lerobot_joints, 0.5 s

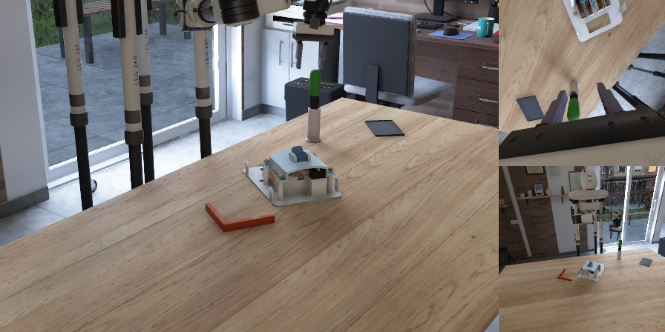R joints 36 101 -81 131 106 -95 140, 536 162 266, -3 -9 -100, -69 -72 8, 56. Torso joints 690. Base. Camera 1661 -1575 779, -57 73 -37, 79 61 0
{"j1.pos": 36.1, "j2.pos": 100.6, "j3.pos": -80.9, "j4.pos": 131.3, "j5.pos": 105.9, "j6.pos": -94.5, "j7.pos": 139.5, "grip.pos": 51, "t1.pos": 689.9, "forward.pos": 0.0, "left.pos": 0.0, "turn_left.pos": 0.0}

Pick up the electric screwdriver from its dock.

{"j1.pos": 24.4, "j2.pos": 99.8, "j3.pos": -80.5, "j4.pos": 130.2, "j5.pos": 103.6, "j6.pos": -90.9, "j7.pos": 137.1, "grip.pos": 51, "t1.pos": 689.9, "forward.pos": 0.0, "left.pos": 0.2, "turn_left.pos": 0.0}
